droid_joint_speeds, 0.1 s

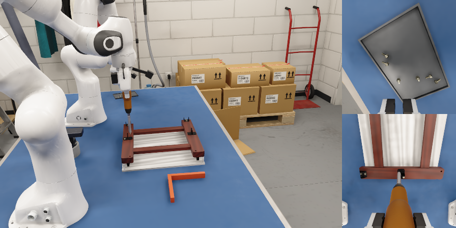R joints 7 -28 53 149 28 52 39, 266 -3 253, 2 0 -100, 0 -100 0, 35. L joints -57 14 -11 153 12 14 85, 196 750 60, 0 0 -100, -26 -96 0, 9. Camera 319 -1138 618, 9 92 -38, 99 -11 -3

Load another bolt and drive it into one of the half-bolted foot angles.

[0.00, 0.00, 0.00, 0.00, 0.00, 0.00, 0.00, 1.00, 0.00, 0.00, 0.00, 0.00, 0.00, 0.00, 0.00, 0.88]
